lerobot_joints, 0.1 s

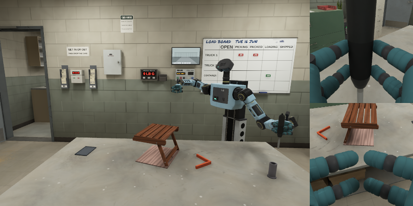R joints 66 112 -57 130 149 -33 41, 442 -270 410, 66 67 -34, 71 -71 -1, 5, tips 19 -11 109, 19 10 109, -19 10 109, -19 -10 109. L joints -21 27 71 95 100 -48 29, 346 701 285, 96 26 0, 26 -96 0, 21, tips 19 18 130, 19 -18 130, -19 -19 130, -19 18 129. Torso joints 690. Base. Camera 1454 1294 625, -44 -88 -18, -90 44 0
{"right_j1.pos": 66.2, "right_j2.pos": 112.3, "right_j3.pos": -57.1, "right_j4.pos": 130.0, "right_j5.pos": 149.4, "right_j6.pos": -32.9, "right_j7.pos": 40.6, "right_grip.pos": 4, "right_thumb_x.pos": 18.6, "right_thumb_y.pos": -10.5, "right_thumb_z.pos": 108.8, "right_index_x.pos": 18.6, "right_index_y.pos": 10.3, "right_index_z.pos": 109.2, "right_middle_x.pos": -18.6, "right_middle_y.pos": 10.2, "right_middle_z.pos": 109.1, "right_ring_x.pos": -18.6, "right_ring_y.pos": -10.2, "right_ring_z.pos": 108.9, "left_j1.pos": -20.6, "left_j2.pos": 26.9, "left_j3.pos": 71.4, "left_j4.pos": 95.3, "left_j5.pos": 99.6, "left_j6.pos": -48.0, "left_j7.pos": 29.3, "left_grip.pos": 18, "left_thumb_x.pos": 18.6, "left_thumb_y.pos": 18.4, "left_thumb_z.pos": 129.8, "left_index_x.pos": 18.6, "left_index_y.pos": -18.4, "left_index_z.pos": 129.8, "left_middle_x.pos": -18.6, "left_middle_y.pos": -18.7, "left_middle_z.pos": 129.9, "left_ring_x.pos": -18.6, "left_ring_y.pos": 18.3, "left_ring_z.pos": 129.5, "t1.pos": 690.2, "forward.pos": 0.0, "left.pos": 0.0, "turn_left.pos": 0.0}

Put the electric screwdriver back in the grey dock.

{"right_j1.pos": 66.3, "right_j2.pos": 112.2, "right_j3.pos": -57.3, "right_j4.pos": 129.8, "right_j5.pos": 149.6, "right_j6.pos": -33.0, "right_j7.pos": 40.3, "right_grip.pos": 4, "right_thumb_x.pos": 18.6, "right_thumb_y.pos": -10.6, "right_thumb_z.pos": 108.9, "right_index_x.pos": 18.6, "right_index_y.pos": 10.5, "right_index_z.pos": 109.3, "right_middle_x.pos": -18.6, "right_middle_y.pos": 10.4, "right_middle_z.pos": 109.2, "right_ring_x.pos": -18.6, "right_ring_y.pos": -9.8, "right_ring_z.pos": 109.4, "left_j1.pos": -20.7, "left_j2.pos": 26.9, "left_j3.pos": 71.3, "left_j4.pos": 95.6, "left_j5.pos": 99.5, "left_j6.pos": -47.9, "left_j7.pos": 29.5, "left_grip.pos": 5, "left_thumb_x.pos": 18.9, "left_thumb_y.pos": -3.3, "left_thumb_z.pos": 119.9, "left_index_x.pos": 18.6, "left_index_y.pos": 15.5, "left_index_z.pos": 109.8, "left_middle_x.pos": -18.6, "left_middle_y.pos": 17.3, "left_middle_z.pos": 107.9, "left_ring_x.pos": -18.6, "left_ring_y.pos": -15.7, "left_ring_z.pos": 109.5, "t1.pos": 690.3, "forward.pos": -1.5, "left.pos": 3.0, "turn_left.pos": -0.3}
